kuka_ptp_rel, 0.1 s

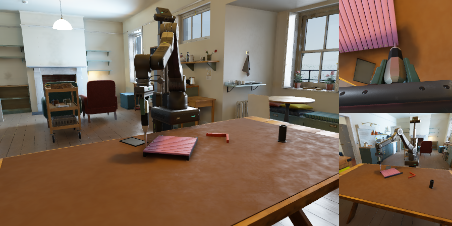R joints 41 51 59 0 70 -83, 486 -464 221, 0 0 -100, 67 -74 0, 33. Torso joints 490. Base. Camera 1463 -921 415, -84 51 -19, 52 85 -1

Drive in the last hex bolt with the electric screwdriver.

PTP_REL {A1 0.10, A2 0.02, A3 0.03, A4 0.00, A5 -0.06, A6 -0.10}
GRIP(0.3)
